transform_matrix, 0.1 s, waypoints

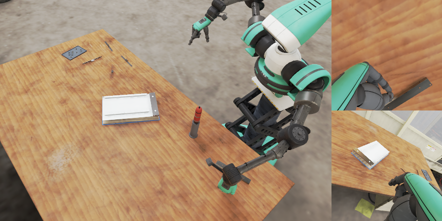R 375 -341 283, 1 10 -99, 100 0 1, 72, tips 15 -12 123, 15 105 124, 6 43 74, -10 40 66, -22 39 60. L 538 387 47, -70 -44 -56, -47 -30 83, 0, tips 15 -41 124, 16 -54 125, 6 -44 70, -10 -41 62, -21 -40 57. Base. Camera 1077 796 1115, -28 -61 -74, -93 36 6
right matrix: 0.000 1.000 0.014 0.375 0.995 -0.001 0.099 -0.341 0.099 0.014 -0.995 0.283; gripper: 0.072; thumb: 0.015 -0.012 0.123; index: 0.015 0.105 0.124; middle: 0.006 0.043 0.074; ring: -0.010 0.040 0.066; little: -0.022 0.039 0.060
left matrix: 0.534 -0.472 -0.701 0.538 -0.845 -0.297 -0.444 0.387 0.001 0.830 -0.558 0.047; gripper: 0.000; thumb: 0.015 -0.041 0.124; index: 0.016 -0.054 0.125; middle: 0.006 -0.044 0.070; ring: -0.010 -0.041 0.062; little: -0.021 -0.040 0.057
base: 0.000 0.000 0.000

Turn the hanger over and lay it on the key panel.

right matrix: 0.000 1.000 0.020 0.393 0.994 -0.002 0.113 -0.332 0.113 0.019 -0.993 0.284; index: 0.016 0.106 0.124; middle: 0.006 0.043 0.075; ring: -0.010 0.040 0.067; little: -0.021 0.038 0.060
left matrix: 0.534 -0.481 -0.695 0.539 -0.845 -0.302 -0.441 0.388 0.002 0.823 -0.568 0.048; gripper: 0.001; thumb: 0.015 -0.042 0.124; index: 0.016 -0.052 0.124
